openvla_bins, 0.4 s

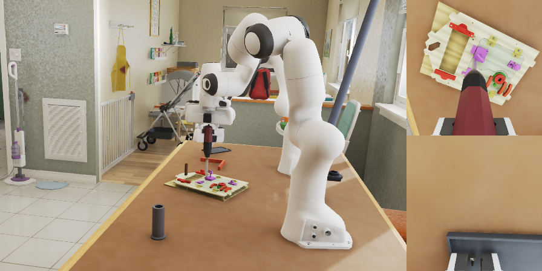R 26 71 2334, -12 98 15, 81 1 59, 12. L 22 -20 1707, -4 97 23, 99 8 -15, 34. Camera 590, 4 -98 -22

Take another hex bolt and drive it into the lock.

132 122 120 137 131 115 39 128 128 128 128 128 128 0
